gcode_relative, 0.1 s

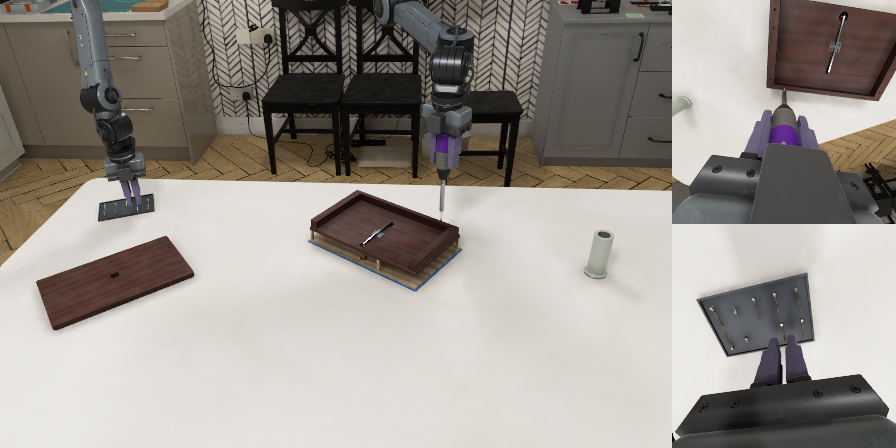R 11 -461 41, 0 0 -100, -6 100 0, 12. L 377 274 228, 0 1 -100, -83 -56 -1, 35. Base. Camera 1465 -169 812, -83 15 -54, 20 98 -5

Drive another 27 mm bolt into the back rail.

T1 G91 G1 X-0.2 Y0.6 Z-3.0
T2 G91 G1 X0.0 Y-0.7 Z-0.5 A0.0 B0.0 C0.0 S25.0
